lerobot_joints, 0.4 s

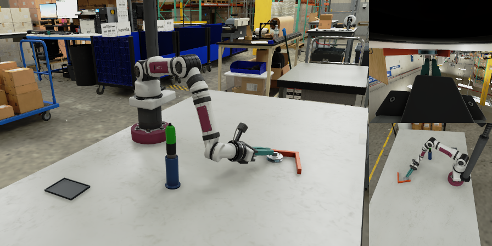R joints 25 74 83 61 89 2, 507 19 36, 47 84 -26, -86 50 7, 6. Camera 748 -943 504, -49 80 -35, 86 51 -3
{"j1.pos": 25.3, "j2.pos": 73.9, "j3.pos": 82.6, "j4.pos": 61.0, "j5.pos": 89.0, "j6.pos": 2.2, "grip.pos": 8}

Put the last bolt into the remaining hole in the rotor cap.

{"j1.pos": 25.3, "j2.pos": 73.5, "j3.pos": 82.9, "j4.pos": 60.9, "j5.pos": 89.2, "j6.pos": 1.9, "grip.pos": 0}
